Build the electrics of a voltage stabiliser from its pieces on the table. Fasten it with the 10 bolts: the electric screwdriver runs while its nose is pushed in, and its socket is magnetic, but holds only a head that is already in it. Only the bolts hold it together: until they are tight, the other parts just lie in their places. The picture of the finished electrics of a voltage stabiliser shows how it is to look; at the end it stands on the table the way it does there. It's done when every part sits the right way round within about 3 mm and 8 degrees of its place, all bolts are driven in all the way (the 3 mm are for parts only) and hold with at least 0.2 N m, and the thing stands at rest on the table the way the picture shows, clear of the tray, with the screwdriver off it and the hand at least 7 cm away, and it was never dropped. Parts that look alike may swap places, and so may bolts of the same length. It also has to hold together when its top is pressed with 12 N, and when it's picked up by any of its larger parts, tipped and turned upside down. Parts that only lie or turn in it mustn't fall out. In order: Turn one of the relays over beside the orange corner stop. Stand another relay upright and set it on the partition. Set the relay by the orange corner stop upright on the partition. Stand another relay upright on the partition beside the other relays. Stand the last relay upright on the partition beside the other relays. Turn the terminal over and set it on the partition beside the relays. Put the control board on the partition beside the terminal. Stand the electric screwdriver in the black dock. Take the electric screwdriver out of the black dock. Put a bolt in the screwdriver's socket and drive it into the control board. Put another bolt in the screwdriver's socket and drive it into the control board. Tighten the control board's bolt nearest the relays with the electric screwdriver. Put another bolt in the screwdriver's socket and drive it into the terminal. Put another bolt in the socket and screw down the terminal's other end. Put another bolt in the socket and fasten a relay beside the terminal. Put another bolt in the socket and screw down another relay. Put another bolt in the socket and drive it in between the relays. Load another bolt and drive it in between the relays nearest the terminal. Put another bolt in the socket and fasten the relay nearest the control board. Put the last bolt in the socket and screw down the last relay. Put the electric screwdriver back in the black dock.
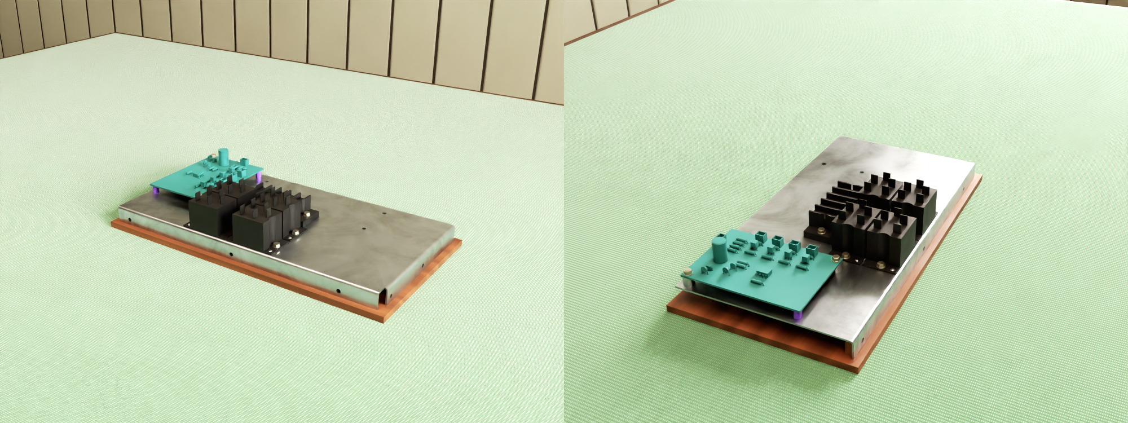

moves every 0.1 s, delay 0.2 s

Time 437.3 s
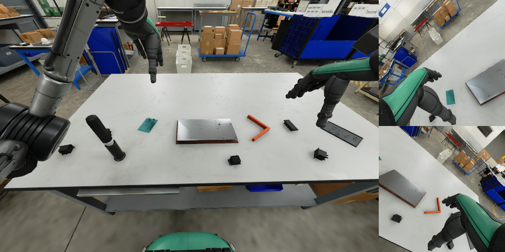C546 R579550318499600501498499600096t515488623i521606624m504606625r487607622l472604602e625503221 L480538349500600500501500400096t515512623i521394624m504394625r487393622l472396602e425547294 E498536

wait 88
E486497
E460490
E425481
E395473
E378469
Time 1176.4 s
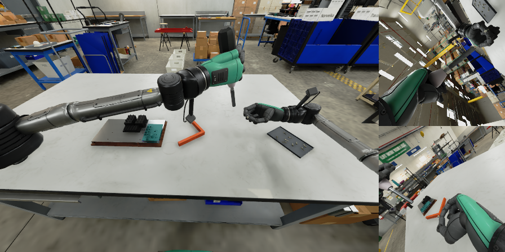C543 R558579346411518458457501590000t517539606i519552608m506543570r490541563l479539556e611564261 L535530352532491594407513533000t516438616i522453618m505468616r490462576l478464573e416541290 E502529

R478494493495507512500e494523480 L501502500
R481495492497504508500e493519486 L503508500
R487496495499502504500 L504512500
R494498498 L504513500
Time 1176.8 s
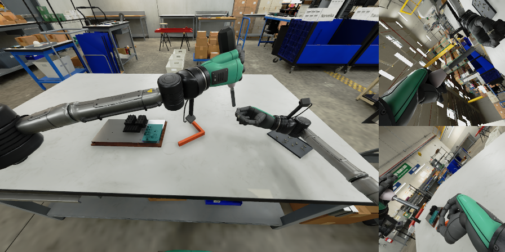C543 R548576344405496468468501595000t517539606i519552608m506543570r490541563l479539556e609575253 L535530352532491594406513533000t516438616i522453618m505468616r490462576l478464573e416541290 E502529

L503509500
hold
R500499499 L500499499
hold
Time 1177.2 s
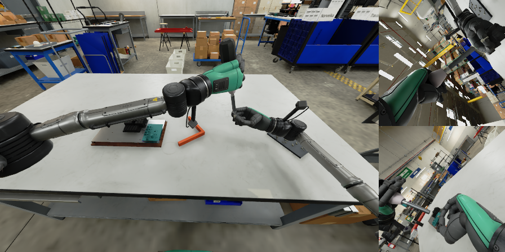C544 R544575342405493470470501595000t517539606i519552608m506543570r490541563l479539556e608578251 L536536353532491594406513533000t516438616i522453618m505468616r490462576l478464573e418546290 E502529

hold
hold
hold
hold
hold
hold
hold
hold
hold
Lm500501500
hold
hold
hold
Lm499501499
hold
hold
Lm500500501
hold
hold
Lm500501499
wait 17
Lm500501499
hold
hold
hold
hold
hold
hold
hold
hold
L499499500499498500500
L498500500497493499500
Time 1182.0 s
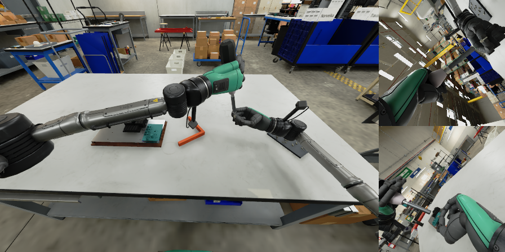C544 R544575342405493470470501595000t517539606i519552608m506543570r490541563l479539556e608578251 L536536353532491594406513533000t516438616i522453618m505468616r490462576l478464573e418546290 E502529

L496501500495488499500
L495502500494486499500
L495501500493485499500
L495502499493485498500
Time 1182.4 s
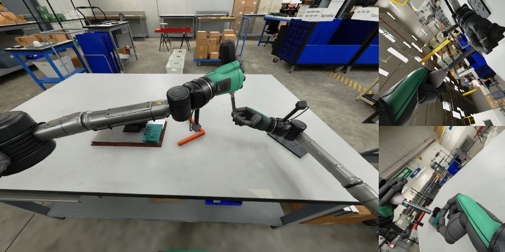C544 R544575342405493470470501595000t517539606i519552608m506543570r490541563l479539556e608578251 L535537353521495598403515521000t516438616i522453618m505468616r490462576l478464573e419545291 E502529

L495502498494485498500
L495502498494485499500
L496501498494486499500
L497500498
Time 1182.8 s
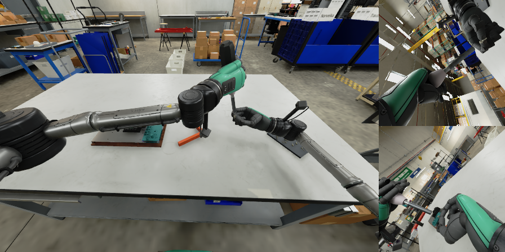C544 R544575342405493470470501595000t517539606i519552608m506543570r490541563l479539556e608578251 L532538354502502600402518502000t516438616i522453618m505468616r490462576l478464573e424545293 E502529

hold
hold
hold
hold
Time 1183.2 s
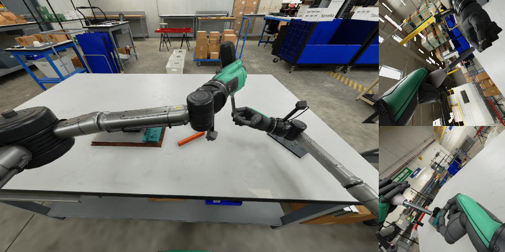C544 R544575342405493470470501595000t517539606i519552608m506543570r490541563l479539556e608578251 L530539353490506599402519489000t516438616i522453618m505468616r490462576l478464573e427545294 E502529

Lm500501500
hold
hold
hold
Lm499501499
hold
hold
Lm500500501
hold
hold
Lm500501499
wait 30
Lm500501499
hold
hold
hold
L500499500499499499500
L499499499498495499500e506497502
L497500499496490499500
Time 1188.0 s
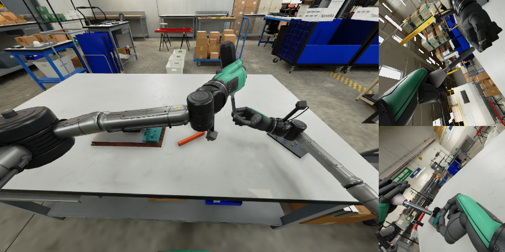C544 R544575342405493470470501595000t517539606i519552608m506543570r490541563l479539556e608578251 L531539353490506599402519489000t516438616i522453618m505468616r490462576l478464573e428545294 E502529

L495501498494486499500
L495502498493485498500
L495502497494485498500
L496501497494485498500
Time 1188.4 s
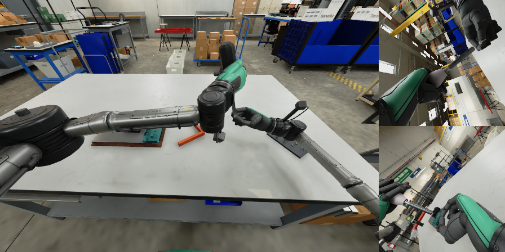C543 R544575342405493470470501595000t517539606i519552608m506543570r490541563l479539556e608578251 L529540353475512596406520473000t516438616i522453618m505468616r490462576l478464573e432545295 E502529

L496501496494485498500
L496501495494485498500
L496502495494485498500
L497501495494485498500
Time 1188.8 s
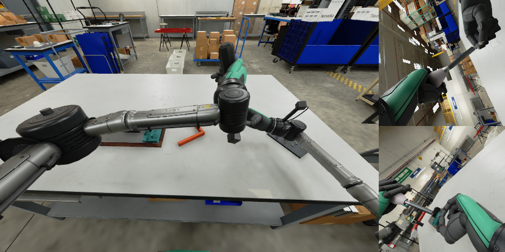C543 R544575342405493470470501595000t517539606i519552608m506543570r490541563l479539556e608578251 L526542352456520588414519453000t516438616i522453618m505468616r490462576l478464573e441546297 E502529

L497501495494485498500e524496501
L498501494494485498500
L498500495496489499500
hold
